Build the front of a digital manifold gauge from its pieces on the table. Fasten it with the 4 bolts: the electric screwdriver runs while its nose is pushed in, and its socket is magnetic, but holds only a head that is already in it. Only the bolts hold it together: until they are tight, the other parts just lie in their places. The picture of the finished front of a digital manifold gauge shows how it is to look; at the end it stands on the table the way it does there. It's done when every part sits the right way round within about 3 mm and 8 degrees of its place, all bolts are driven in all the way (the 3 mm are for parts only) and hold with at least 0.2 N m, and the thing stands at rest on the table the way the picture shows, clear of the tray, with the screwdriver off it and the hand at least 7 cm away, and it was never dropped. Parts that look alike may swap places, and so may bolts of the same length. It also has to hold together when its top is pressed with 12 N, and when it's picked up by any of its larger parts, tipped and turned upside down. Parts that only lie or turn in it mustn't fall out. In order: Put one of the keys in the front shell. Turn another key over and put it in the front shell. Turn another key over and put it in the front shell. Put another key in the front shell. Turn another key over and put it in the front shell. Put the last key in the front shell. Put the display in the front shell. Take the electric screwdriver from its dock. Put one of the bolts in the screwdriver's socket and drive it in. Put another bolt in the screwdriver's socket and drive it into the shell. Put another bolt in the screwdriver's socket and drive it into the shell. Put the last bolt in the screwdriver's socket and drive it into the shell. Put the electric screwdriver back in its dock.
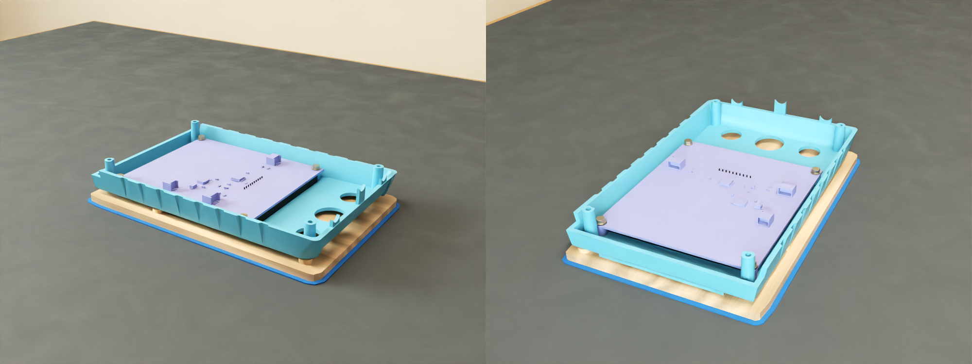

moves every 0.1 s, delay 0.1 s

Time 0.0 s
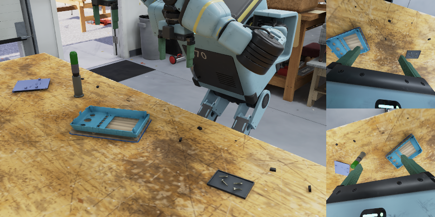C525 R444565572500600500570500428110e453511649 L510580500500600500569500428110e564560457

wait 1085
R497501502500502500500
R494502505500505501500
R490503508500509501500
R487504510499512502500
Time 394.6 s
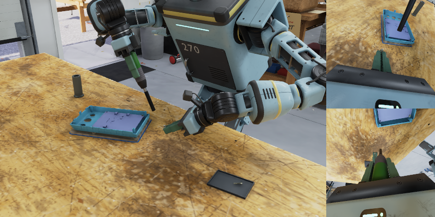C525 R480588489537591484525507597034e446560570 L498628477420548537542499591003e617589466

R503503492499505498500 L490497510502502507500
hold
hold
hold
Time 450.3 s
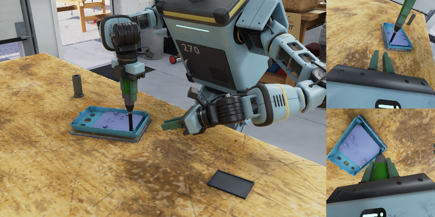C525 R471610495500600499573500432034e448567568 L500619464418542540544500590013e617589465

hold
hold
R499505501
R499506501
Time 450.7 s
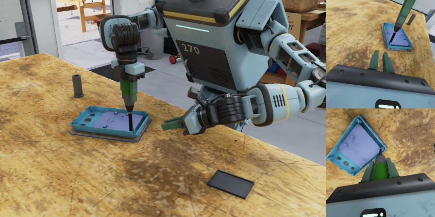C525 R471610495500600499573500432034e448567569 L500619464418542540544500590013e617589465

hold
hold
hold
hold
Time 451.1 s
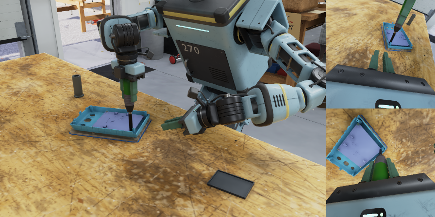C525 R471611495500600499573499432034e448567569 L500619464418542540544500590013e617589465

hold
R500506500
hold
hold
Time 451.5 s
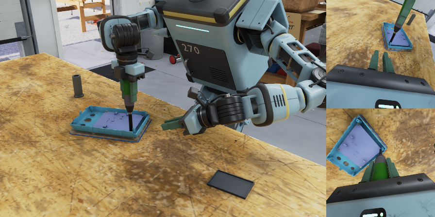C525 R471611495499600499573500432034e448567568 L500619464418542540544500590013e617589465

hold
hold
R499506501
hold
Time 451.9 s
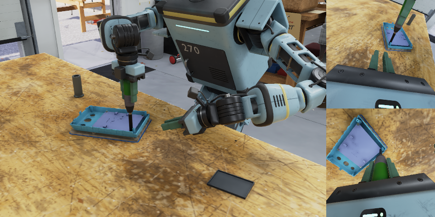C525 R471611495499600499573500432034e448568569 L500619464418542540544500590013e617589465

hold
hold
hold
hold
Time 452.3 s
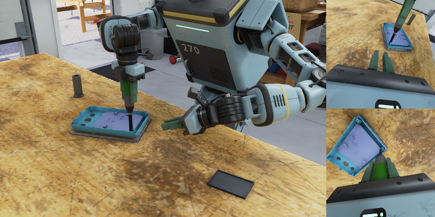C525 R471611495500600499573500432034e448568569 L500619464418542540544500590013e617589465

R499506500
hold
hold
hold
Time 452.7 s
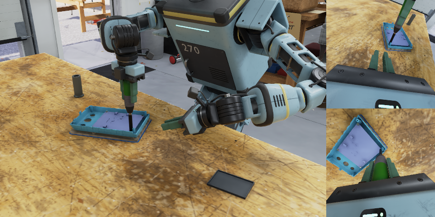C525 R471612495500600499573500432034e448568569 L500619464418542540544500590013e617589465

hold
R499506501
hold
hold
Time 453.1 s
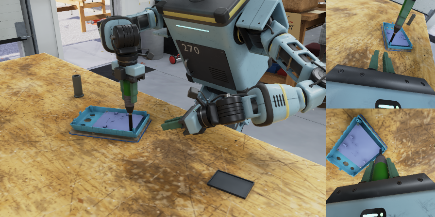C525 R471612495500600499574500432034e448568569 L500619464418542540544500590013e617589465

hold
hold
Re533575490
hold
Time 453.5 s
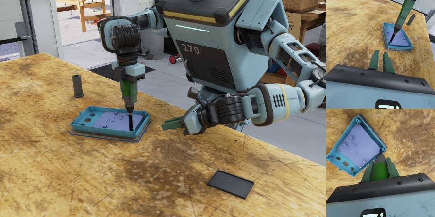C525 R471611495499600499574500433034e450573567 L500619464418542540544500590013e617589465

hold
hold
hold
R499506501501500500500
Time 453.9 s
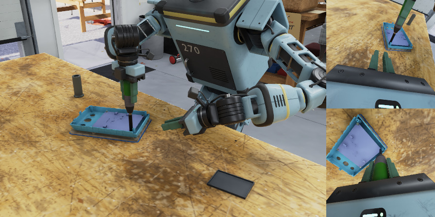C525 R471612495499600499574499432034e456586566 L500619464418542540544500590013e617589465

hold
hold
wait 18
R500501501
R500492501e496489500
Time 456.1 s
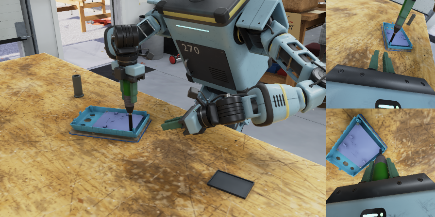C525 R471611495499600498574499432034e456586566 L500619464418542540544500590013e617589465

R498483503e491480501
R496476506e489477503
R491475513e483479509
R485480522e474482519
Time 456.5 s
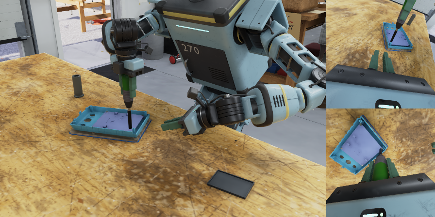C525 R469604497499600499574500432034e451577568 L499619464418542540544500590013e617589465

R478485531e466483529
R473487537e462480537
R471489541e462477543
R470490543e465474547
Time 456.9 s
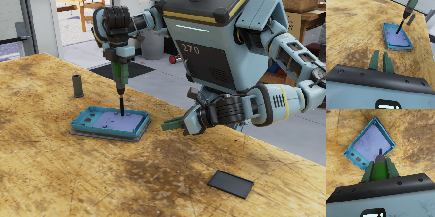C525 R459598511499600499574500432034e436569582 L499619464418542540544500590013e617589465

R470490543e470472549 Le500496499
R470490543e475470551
R470490543e480471551
R471491543 Le500500501
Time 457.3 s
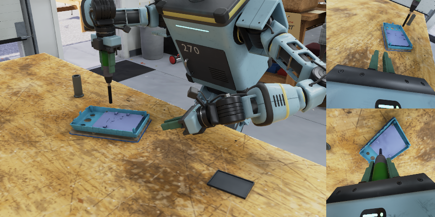C525 R446594529499600499574500432034e425557604 L499619464418542540544500590013e617589465

R471491543
R470492542
R470496542
R470491541
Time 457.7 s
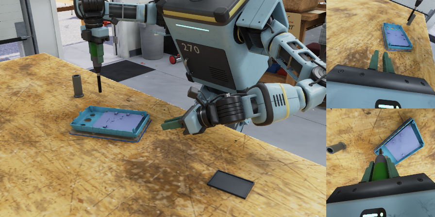C525 R432591550499600499574500432034e421556624 L499619464419542540544500590013e617588465

R470491542
R470492542
R470492542
R470492542e505498538
